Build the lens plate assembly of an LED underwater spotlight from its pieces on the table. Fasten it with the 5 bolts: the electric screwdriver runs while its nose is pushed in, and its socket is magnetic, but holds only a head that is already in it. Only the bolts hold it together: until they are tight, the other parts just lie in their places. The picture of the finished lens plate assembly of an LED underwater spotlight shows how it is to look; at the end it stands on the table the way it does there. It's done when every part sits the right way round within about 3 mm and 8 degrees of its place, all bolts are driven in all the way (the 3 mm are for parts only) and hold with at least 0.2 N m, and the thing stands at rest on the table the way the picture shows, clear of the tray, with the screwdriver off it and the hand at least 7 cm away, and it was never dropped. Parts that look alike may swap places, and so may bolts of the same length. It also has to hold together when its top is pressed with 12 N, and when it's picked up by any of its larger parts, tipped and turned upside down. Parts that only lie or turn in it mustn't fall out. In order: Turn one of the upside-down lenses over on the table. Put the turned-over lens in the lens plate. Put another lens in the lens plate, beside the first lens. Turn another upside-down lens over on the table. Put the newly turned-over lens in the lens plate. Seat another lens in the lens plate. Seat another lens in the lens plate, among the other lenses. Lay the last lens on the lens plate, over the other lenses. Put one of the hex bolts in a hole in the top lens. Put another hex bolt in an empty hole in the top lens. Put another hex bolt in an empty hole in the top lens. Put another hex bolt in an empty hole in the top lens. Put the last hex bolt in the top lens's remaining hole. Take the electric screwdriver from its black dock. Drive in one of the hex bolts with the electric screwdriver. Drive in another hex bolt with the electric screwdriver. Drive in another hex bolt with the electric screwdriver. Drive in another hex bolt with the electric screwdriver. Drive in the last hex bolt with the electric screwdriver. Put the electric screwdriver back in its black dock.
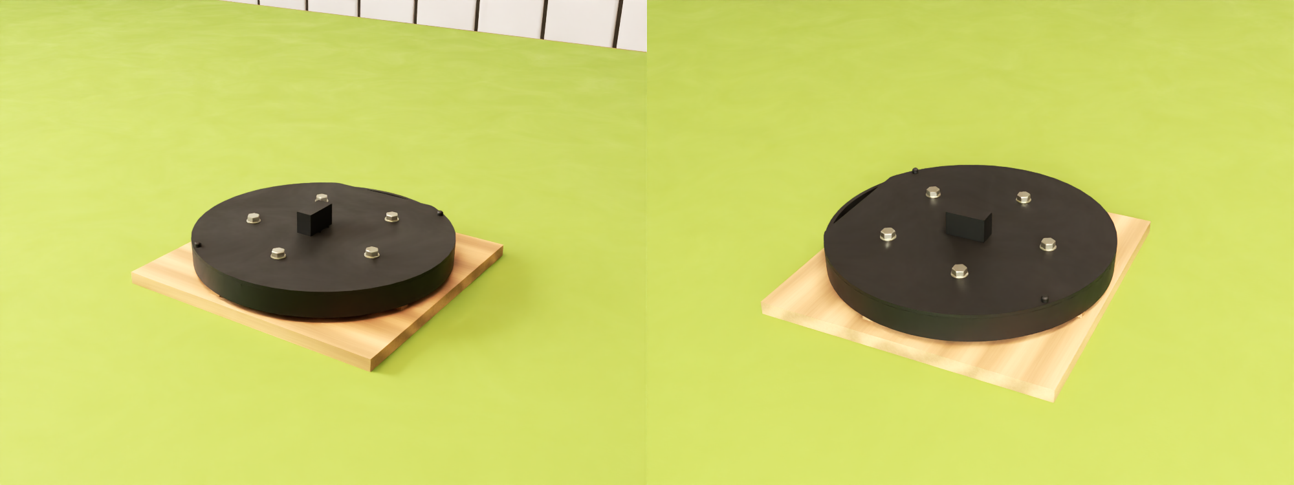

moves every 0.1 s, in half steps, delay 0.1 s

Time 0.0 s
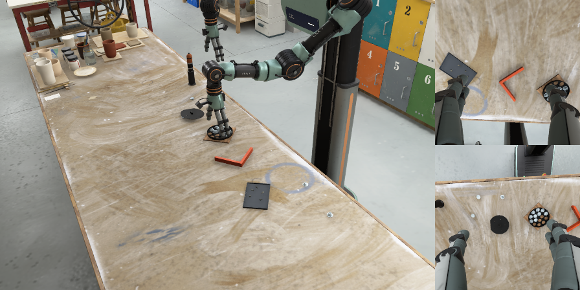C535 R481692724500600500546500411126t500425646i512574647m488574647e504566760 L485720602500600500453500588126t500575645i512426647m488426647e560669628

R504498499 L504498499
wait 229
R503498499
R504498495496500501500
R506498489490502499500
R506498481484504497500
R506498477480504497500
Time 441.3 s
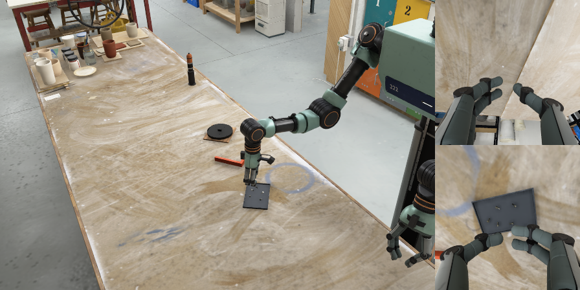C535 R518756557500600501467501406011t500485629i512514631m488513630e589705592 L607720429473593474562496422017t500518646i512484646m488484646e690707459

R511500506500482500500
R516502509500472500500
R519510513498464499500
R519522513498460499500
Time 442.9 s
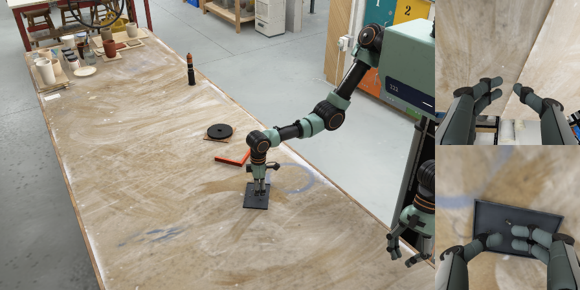C535 R523771560500600500507500400012t500485629i512514631m488513630e595709595 L607720429473593474562496422017t500518646i512484646m488484646e690707459

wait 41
R504500501500498500500
R508502501500496500500
R513508500500494500500
R516512501500492500500
R514512503500494500500
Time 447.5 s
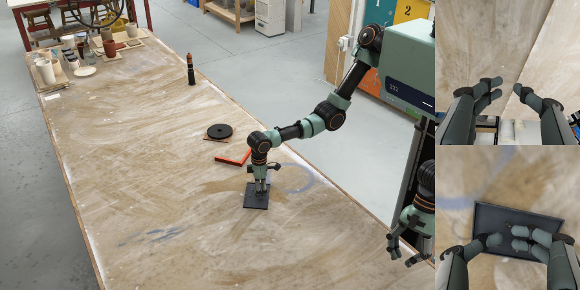C535 R524772560500600500510500400012t500485629i512514631m488513630e596710595 L607720429473593474562496422017t500518646i512484646m488484646e690707459

R512512502500494500500
R506508502
R504506501
hold
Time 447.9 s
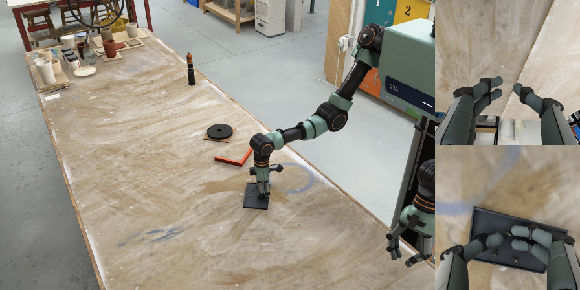C535 R526775560500600500514501401011t500485629i512514631m488513630e598711595 L607720429473593474562496422017t500518646i512484646m488484646e690707459

hold
hold
hold
hold
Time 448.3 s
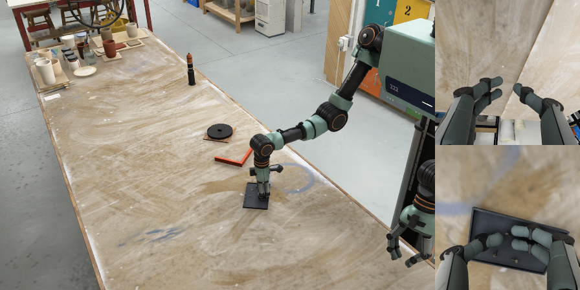C535 R526775560500600500514500401011t500485629i512514630m488513630e598711595 L607720429473593474562496422017t500518646i512484646m488484646e690707459

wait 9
Ri500501500
hold
hold
Ri500501501
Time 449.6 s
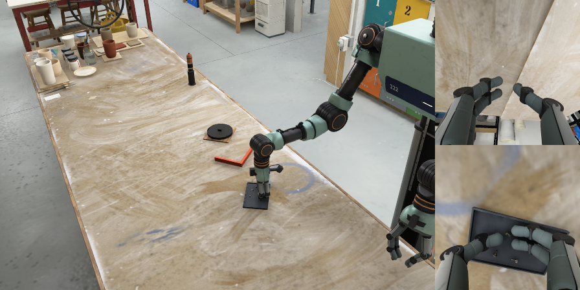C535 R526775560500600500514501401012t500485629i512514630m488513630e598711595 L607720429473593474562496422017t500518646i512484646m488484646e690707459

hold
hold
hold
Rt500500501
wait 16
Ri500500501
hold
Rt500500499
Rt500500499
hold
hold
hold
R499498502i500501500
hold
hold
hold
Rt500500501
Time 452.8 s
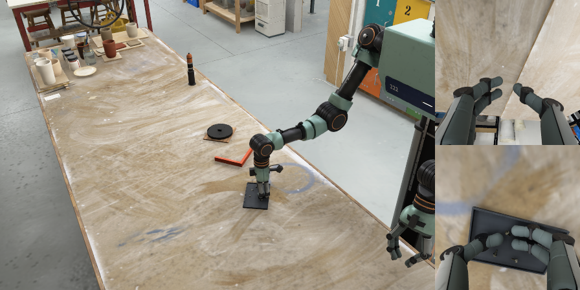C535 R526775560500600500514501401012t500485630i512514631m488513630e597710595 L607720429473593474562496422017t500518646i512484646m488484646e690707459

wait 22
Rt500500499
hold
hold
Rt500500501
Rt500500501
hold
hold
hold
hold
hold
hold
hold
R504498501
hold
hold
hold
hold
hold
hold
hold
hold
hold
R501498503
hold
hold
hold
hold
hold
hold
hold
hold
hold
hold
hold
hold
hold
hold
hold
hold
hold
hold
Rt500505500i500495500m500496501
hold
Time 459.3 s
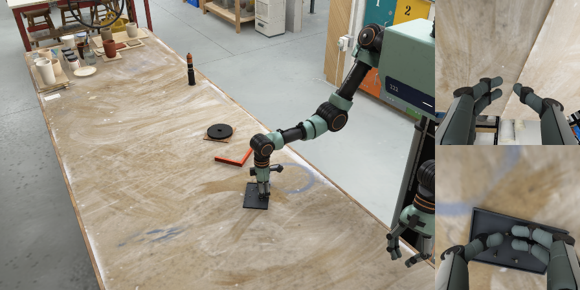C535 R526775560500600500514501401012t500485630i512514631m488513630e598711595 L607720429473593474562496422017t500518646i512484646m488484646e690707459

Rt500505500i500495500m500495500
Rt500504500i500495500m500495500
Rt500504500i500495500m500495500
Rt500504500i500495500m500495500
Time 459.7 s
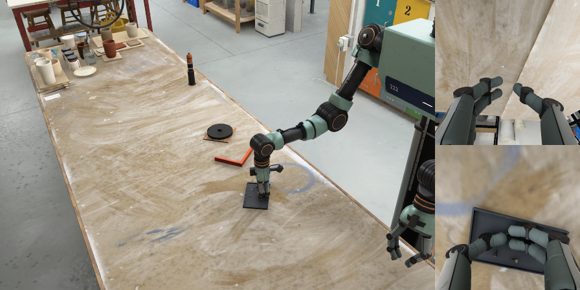C535 R526775560500600500514500401001t500491630i512509631m488509631e598711595 L607720429473593474562496422017t500518646i512484646m488484646e690707459

R502492501t500499499i500500499m500500499
hold
R502500501
R501502503t500501499i500498499m500499500
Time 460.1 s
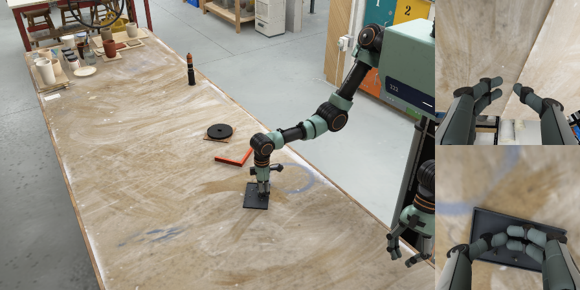C535 R526774560500600500514500401000t500491630i512508631m488506630e598711595 L607720429473593474562496422017t500518646i512484646m488484646e690707459

R501496503i500498500m500499500
R499490502
R502490501t500501500
R502486501
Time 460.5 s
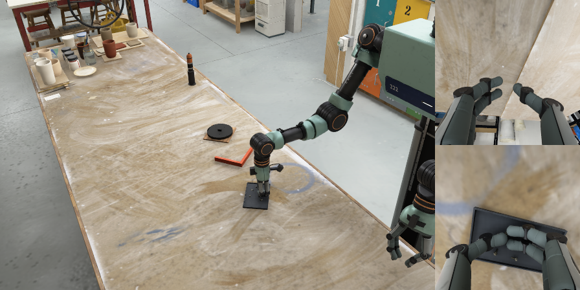C535 R526774560500600500514500401000t500491629i512507631m488506630e598711595 L607720429473593474562496422017t500518646i512484646m488484646e690707459

R502488501
R501492503
hold
hold
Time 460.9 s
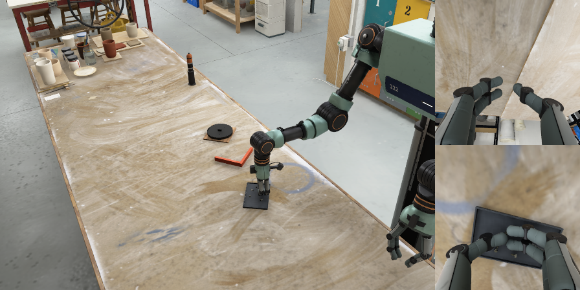C535 R526772560500600500514500401000t500491629i512507631m488506630e598711595 L607720429473593474562496422017t500518646i512484646m488484646e690707459

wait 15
Ri500498499
hold
hold
hold
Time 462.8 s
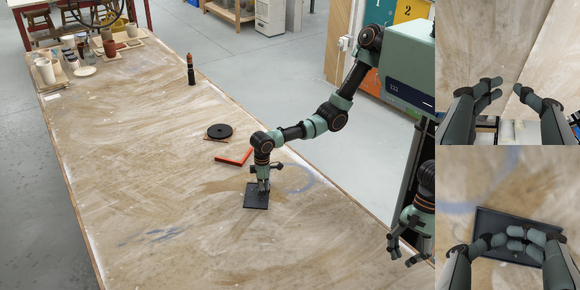C535 R527772560500600500514500401000t500491629i512507631m488506630e598711596 L607720429473593474562496422017t500518646i512484646m488484646e690707459

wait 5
R502494501
R502484501500496500500
R501470503500492500500
R498450506500486500500
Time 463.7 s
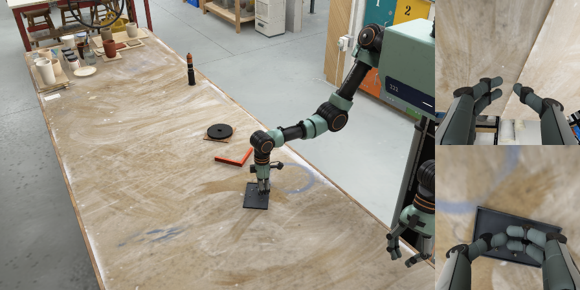C535 R527771560500600501514501401000t500491629i512507631m488506630e598711596 L607720429473593474562496422017t500518646i512484646m488484646e690707459

R495438515500480500500
R489438532500472500500
R484452556500464500500
R476470578498458499500
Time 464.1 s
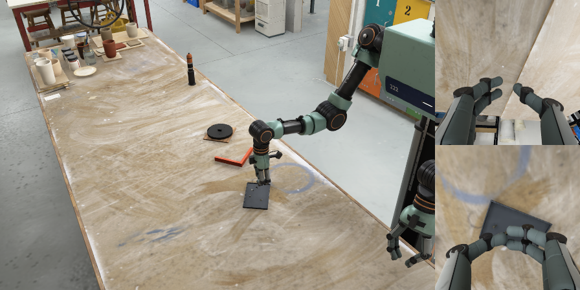C535 R525760563499600501528501404000t500491629i512507631m488506630e597711598 L607720429473593474562496422017t500518646i512484646m488484646e690707459

R469486593499456497500
R466494602501454498500
R466498602500454500500
R466502602500454500500
